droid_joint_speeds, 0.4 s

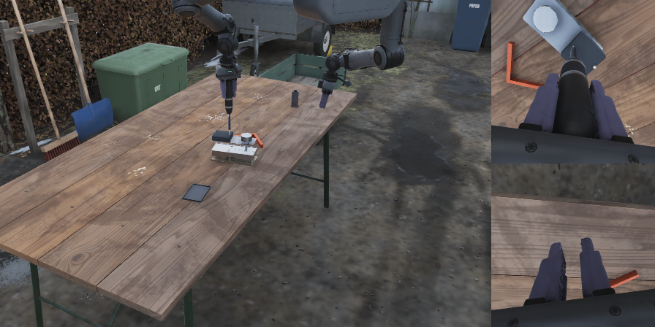R joints -1 8 10 77 -45 -65 -16, 413 -289 183, 11 14 -98, -77 64 0, 20. L joints 68 34 -103 88 -63 -17 132, 447 189 305, 0 0 -100, 17 99 0, 33. Torso joints 754. Base. Camera -1180 1005 975, 77 -42 -48, -48 -88 0

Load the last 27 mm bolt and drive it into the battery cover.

[0.00, 0.00, 0.00, 0.00, 0.00, 0.00, 0.00, 0.79, -0.02, -0.01, 0.00, -0.02, 0.02, -0.01, -0.01, 1.00, 0.000, 0.000, 0.000, 0.000]
